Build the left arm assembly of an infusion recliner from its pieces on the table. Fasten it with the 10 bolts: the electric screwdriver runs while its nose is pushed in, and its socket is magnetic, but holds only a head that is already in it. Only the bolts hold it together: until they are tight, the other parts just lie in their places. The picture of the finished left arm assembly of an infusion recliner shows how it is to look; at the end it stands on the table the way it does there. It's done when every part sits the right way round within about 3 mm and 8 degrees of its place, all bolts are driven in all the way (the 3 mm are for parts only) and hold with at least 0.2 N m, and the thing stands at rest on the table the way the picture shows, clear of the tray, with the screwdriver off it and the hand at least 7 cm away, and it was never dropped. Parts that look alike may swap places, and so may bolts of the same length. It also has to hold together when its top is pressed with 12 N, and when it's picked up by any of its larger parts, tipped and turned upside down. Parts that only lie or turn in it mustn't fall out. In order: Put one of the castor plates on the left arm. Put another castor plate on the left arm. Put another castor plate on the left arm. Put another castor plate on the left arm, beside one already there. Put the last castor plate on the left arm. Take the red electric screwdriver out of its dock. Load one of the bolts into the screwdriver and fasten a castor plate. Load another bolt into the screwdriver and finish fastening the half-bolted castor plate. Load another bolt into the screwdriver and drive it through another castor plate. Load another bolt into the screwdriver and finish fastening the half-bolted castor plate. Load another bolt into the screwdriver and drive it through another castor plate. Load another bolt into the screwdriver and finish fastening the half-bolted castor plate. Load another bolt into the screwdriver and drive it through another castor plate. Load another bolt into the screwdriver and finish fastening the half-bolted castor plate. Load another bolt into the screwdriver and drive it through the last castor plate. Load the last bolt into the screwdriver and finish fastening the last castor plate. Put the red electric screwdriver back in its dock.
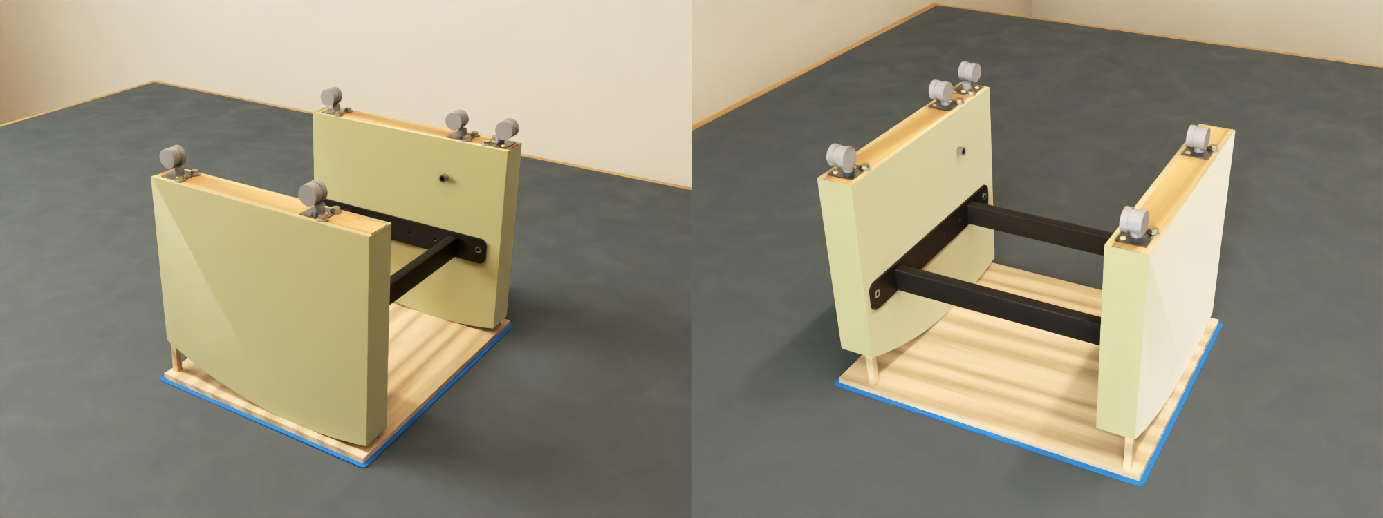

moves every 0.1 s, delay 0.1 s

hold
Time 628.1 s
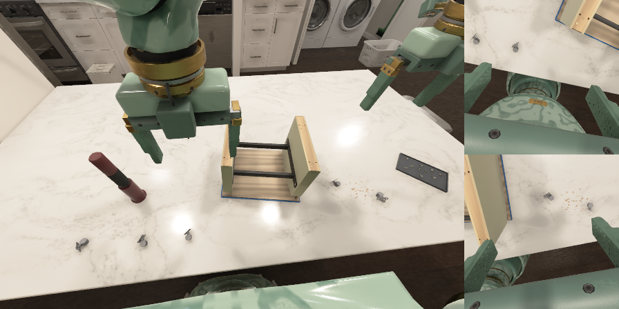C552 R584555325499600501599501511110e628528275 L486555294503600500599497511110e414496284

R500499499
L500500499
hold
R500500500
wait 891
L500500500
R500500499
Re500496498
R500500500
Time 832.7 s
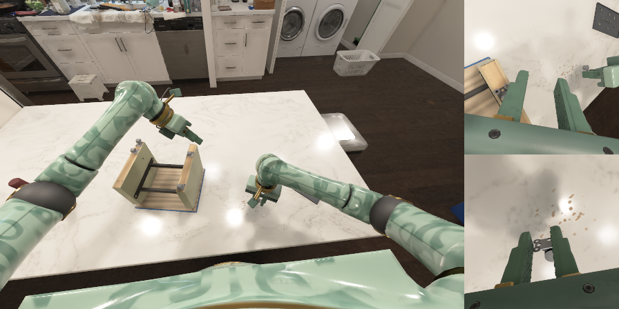C552 R524656313494600496405495531021e592597281 L473607348557582507564461435031e406582282

R484478523524473508500 L543507491502512490500
R483477523525473506500 L535508493502509493500
R483477522526473504500 L527508495501505495500
R483477522527475502500 L518508497500503497500
R484476523528475500500e506497498 L510506498
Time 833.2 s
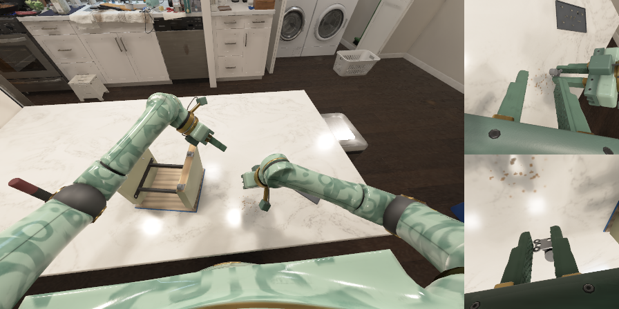C552 R516644326475591533405484473021e596595280 L493611344568573497546454424031e419587284

R484476523529476498500 L504503499
R485476522530478496500
R485475521530480494500
R484475521531481493500
R485477519530484493500
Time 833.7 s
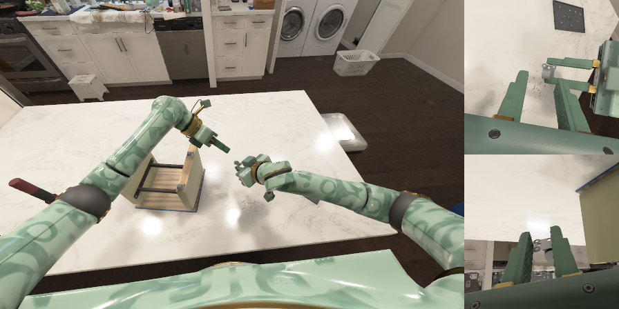C552 R507630339461566564426518436021e598593281 L495612344569573497545454424031e421588284

R488479517527487492500
R491484513520491493500
R494490508514494496500
R497494504508497498500
hold
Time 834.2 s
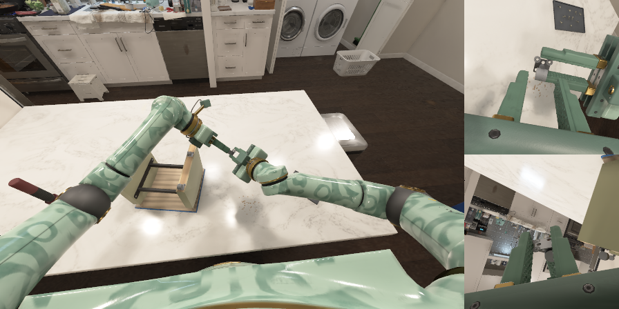C553 R502621346454543577442552437021e597591284 L495612344569573497545454424031e421588283

hold
hold
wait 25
L500500500501500500494
L502502500
L504505500501500499496
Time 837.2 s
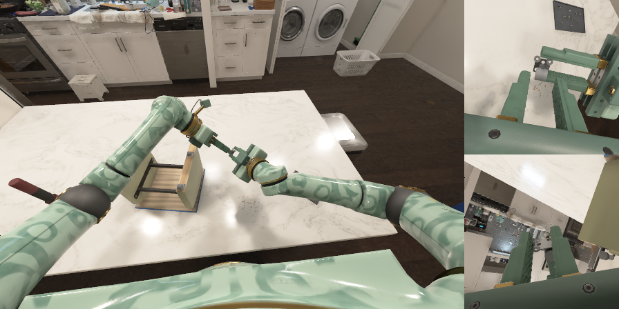C552 R501621346454543578443552437021e597591284 L495612344569573497545455423025e421588283

L507507500502500499500
L508508500
L508507499
L506506499
L503503500
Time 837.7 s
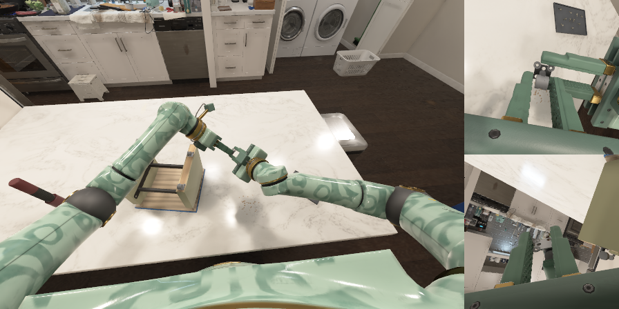C552 R501621346454543578443552437021e597591284 L498616344569572499545456422021e424590282

hold
hold
L500499499500500500479
hold
hold
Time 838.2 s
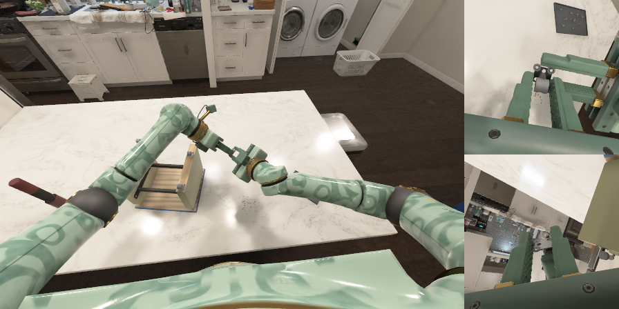C552 R501621346453543578443552437021e597591284 L499617344569572499545456422012e424591282

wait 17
R500500500500500500514
R500500500500500500510
hold
R500499499 L500500500
hold
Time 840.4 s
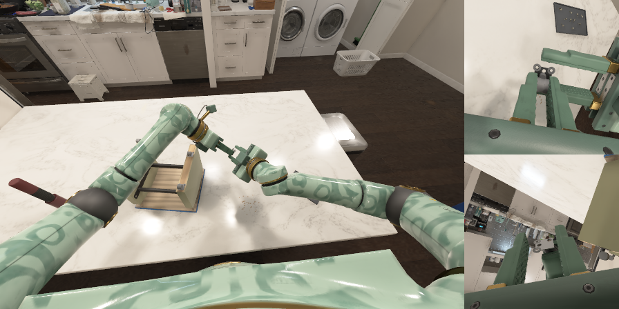C552 R502621346454543578443552437031e597591284 L499617344569572499545456422012e424591282

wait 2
R502499498
R504499496
R509499492499501501500 L498498499
R513500488498502502497 L496495499
R519503488493505506507 L490492498500499501500
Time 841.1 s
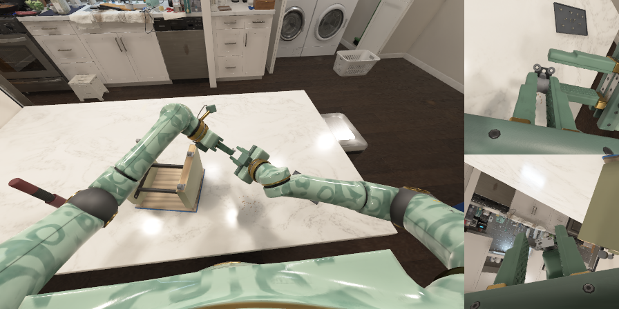C553 R504621344454543577442552437031e599591282 L499617344569572499545456422012e424591282

R524507489486509510495 L483491496499498503500e488498498
R528512492479514514500 L473491493496496505500
R531516495474519519500 L464491490494494507500
R532518495472523520500 L457492488493492509500
R532518495472525519500 L453493485493491511500
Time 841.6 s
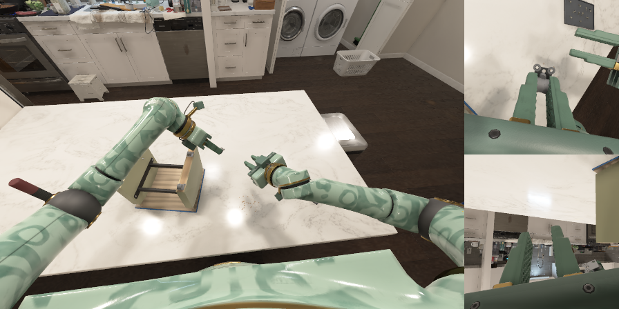C552 R518626339458556571421516441023e609589275 L487612342564577500553456428012e414588281

R532518495472527518500 L451494483492490512500
R533519495472529517503 L451494483492490512500e466483490
R534519495473531516500 L451494484493489511500
R534519495474532514495 L452496484494489512500
R533518495475533512500 L452498484494489512500
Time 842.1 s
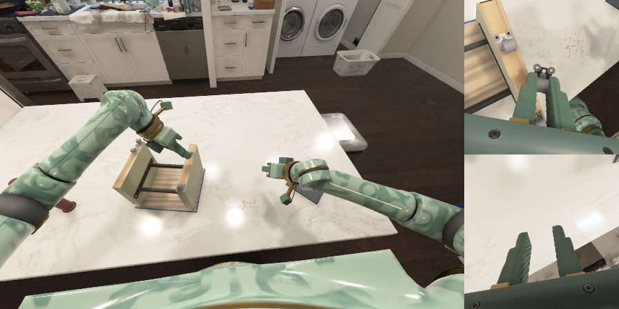C552 R536636336468578554406465496026e615586269 L460609333546589501575461446012e395580275

R533517495476535511500 L452501485494488512500
R534517495478536509500 L451504484495488512500e476486481
R534518495478537507500 L450506483496488512500
R533517495479538505500 L450507483497487512500
R532516495481538503500 L450507484497487512500
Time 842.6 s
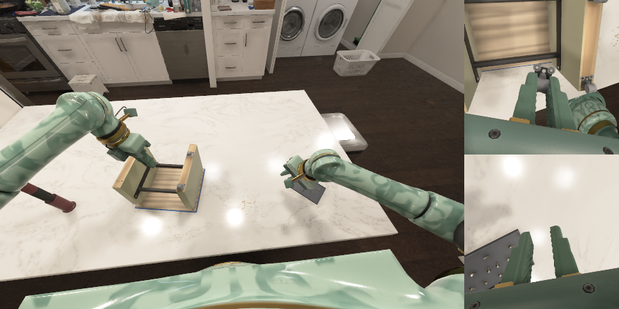C552 R554647334480593532438463569021e618584267 L434610325525597501592476468012e380570265

R534516494482539501500 L452508485497488512500
R534516494483540500500 L456508486498489511500
R532517495485539498500 L465509489499491508500
R529518496487535497500 L476510492500494506500
R522518496490528497500e491508503 L487509495
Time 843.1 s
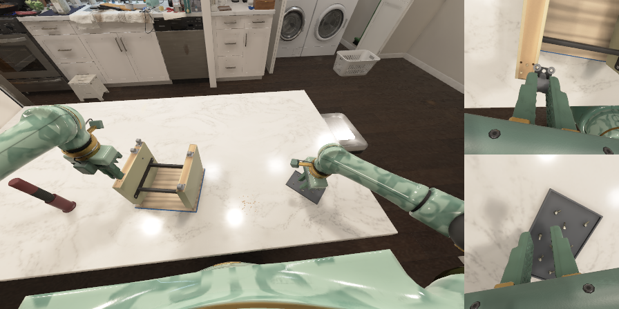C552 R573656331493599509506491599021e617584268 L410614317506600500599494490012e371564253

R515516497494519497500 L495506498500499501500e501504496
R508513498497510498500 L499503499
R503509499
R500504500500500499500
R500501500
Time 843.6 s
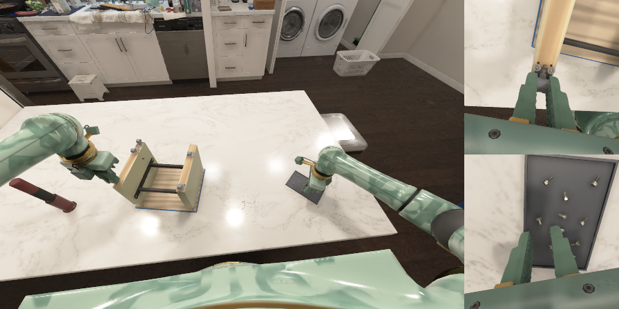C552 R580665330498600499537501593021e614587269 L406618316503600501600497493012e371565251

hold
R500500499500500500500
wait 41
L500502499
L500504499
L500506499
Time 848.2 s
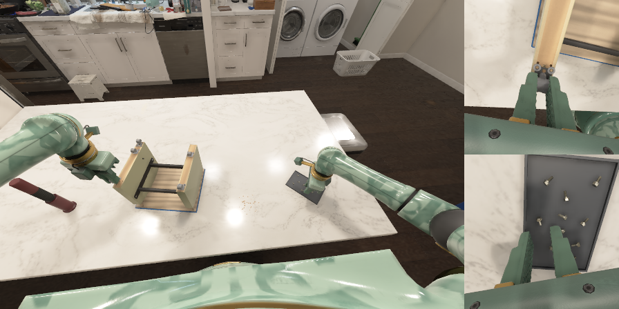C552 R580665330499600499537501593021e614588269 L406618316503600501600497493012e371565251

L500507500500499500500
L500506500
L501504500
L501503499
L500502499
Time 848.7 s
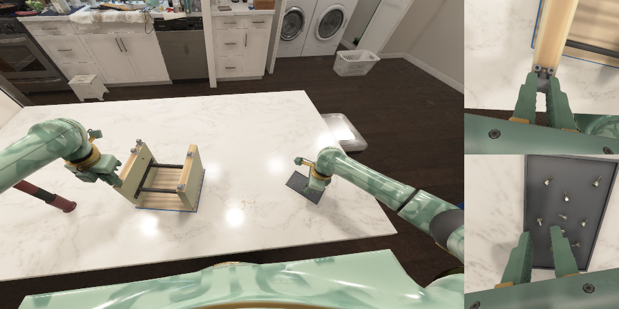C552 R580665330499600499537501593021e614588269 L406622316503600500600497493012e372567251

hold
hold
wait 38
L500501500500500500514
L500501500500500500512
hold
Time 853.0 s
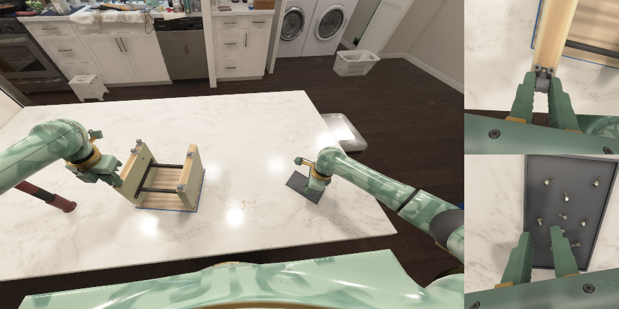C552 R580665330499600499537501593021e613588269 L406622316503600501600497493025e371567251

hold
L500498500
L500495500
L500490500
L500484499
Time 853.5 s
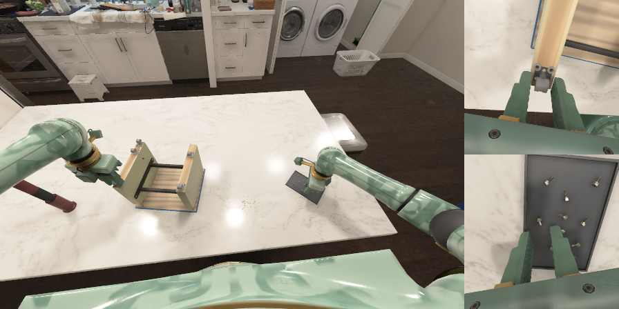C552 R580665330499600499537501593021e614588269 L406621316503600501600497493024e371567251

L499479499501496502510
L496475500502491505500
L493474501504485509522
L489476500507478513500
L485479500509474516508
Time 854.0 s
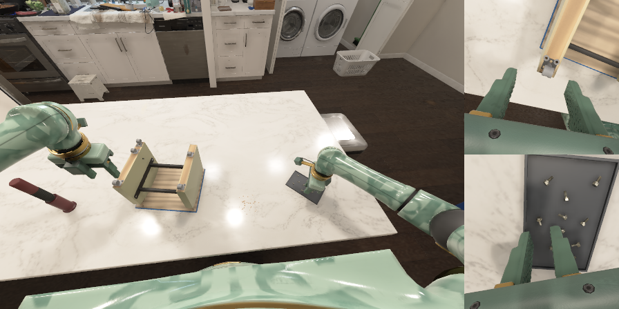C552 R580665330499600499537501593021e614588269 L404609316492600505599507511056e370561252

L481483500512472516500
L477487499515471516500
L473492498517471516500
L470496498519472515500
L470497499521474514500
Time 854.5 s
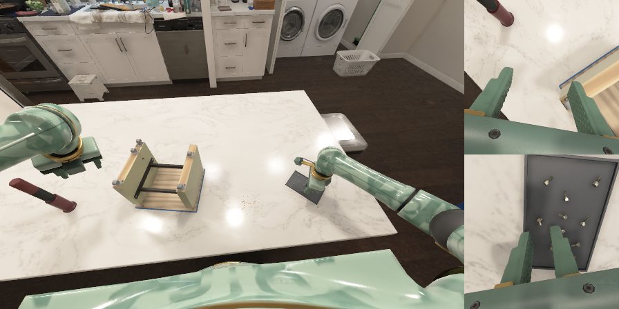C552 R580665330499600499537501593021e614588269 L391601315456588517573523565064e368556252

L469497498522476514500
L468496498522478513500
L468497497520482511500
L466500496516487508500
L464507496510492505500
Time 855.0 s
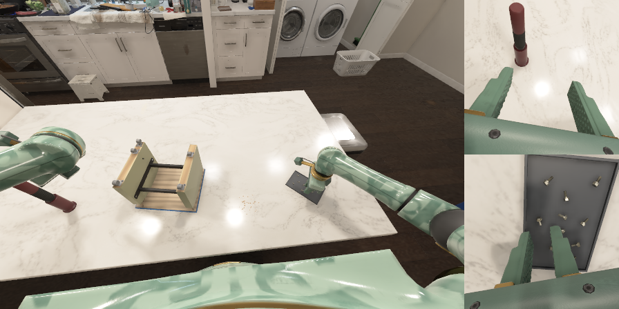C552 R580665330499600499537501593021e614588269 L373600314429566525536504593064e367556248

L464515496505497503500
L466524496502499501500
L469531496
L471536496
L472538495
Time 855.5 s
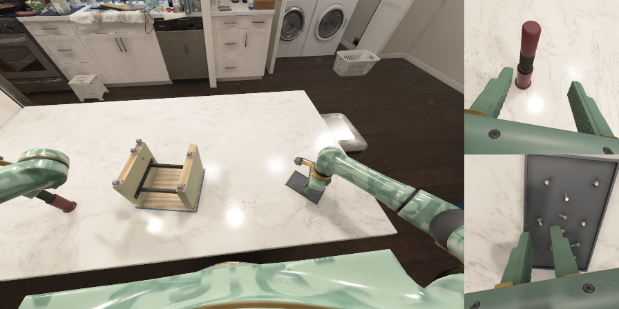C552 R580665330499600499537501593021e614588269 L354612312425561525530498595064e365554240

L474537496
L477533496
L482526497
L488518498
L494510499
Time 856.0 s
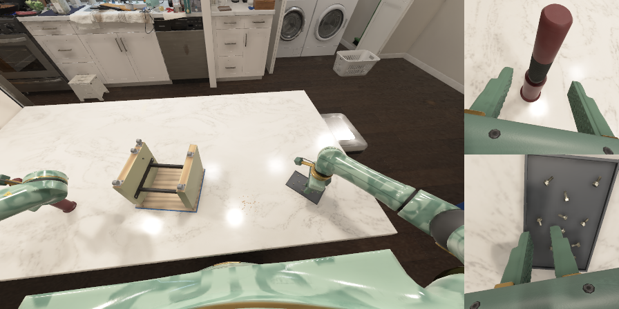C552 R580665330499600499537501593021e614588269 L341629310425561525530498595064e366558239

hold
L500501500
hold
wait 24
R500500500500500500487
R500503500500499500500
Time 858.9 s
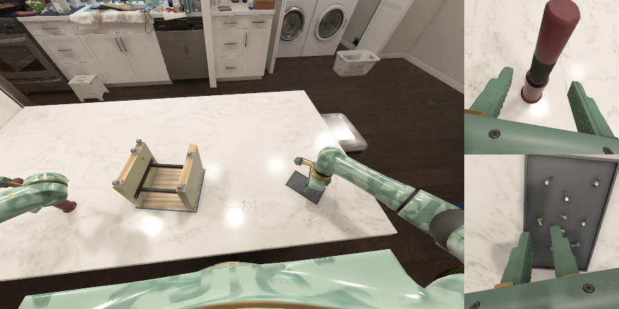C552 R580665330499600499537501593021e614588269 L340631310425562525531498595064e366559239

R501506499500498500500
R501508499500497500500
R501509499
R500507500500499500500
R500504500
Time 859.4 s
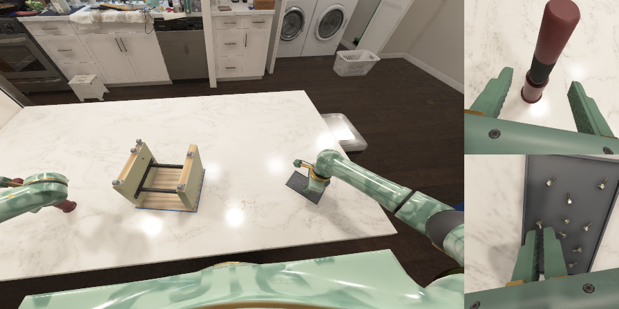C552 R580669329499600499534501594007e612589269 L340631310425562525531498595064e366559239

hold
hold
hold
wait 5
R500501500
hold
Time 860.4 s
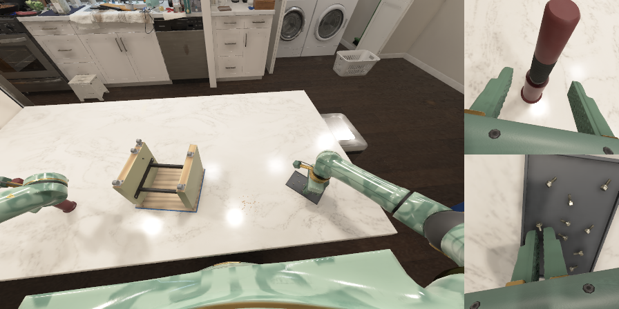C552 R580670330499600499534501594007e612589269 L340631310425562525531498595064e366559239

R500501500
R500502500
hold
R500501500
R500502500
R500500500
hold
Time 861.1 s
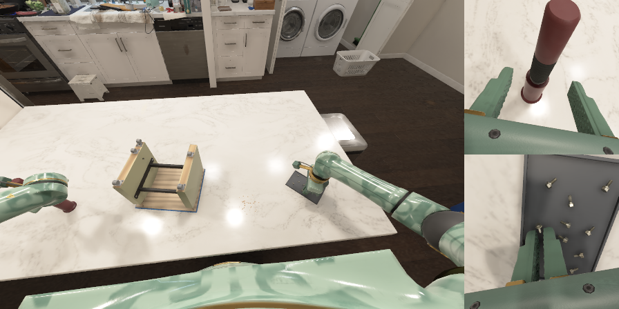C552 R580671330499600499534501594007e611590269 L340631310425562525531498595064e366559239

hold
hold
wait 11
R499499500
R498499500
hold
